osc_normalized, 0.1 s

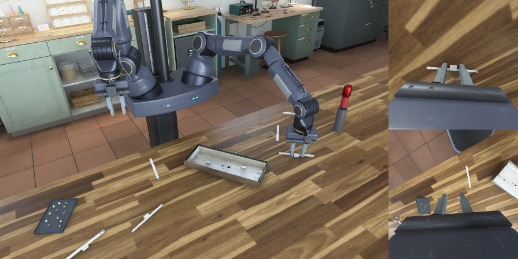R 342 -338 273, 0 0 -100, 34 94 0, 31. L 645 277 22, -8 7 -99, -66 -76 0, 30. Base. Camera 1277 -508 742, -76 38 -53, 48 87 -6

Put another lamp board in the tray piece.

[0.000, 0.000, 0.000, 0.000, 0.000, 0.000, 0.45, 0.003, 0.001, -0.015, 0.000, 0.000, 0.000, 0.45, 0.000, 0.000, 0.000]
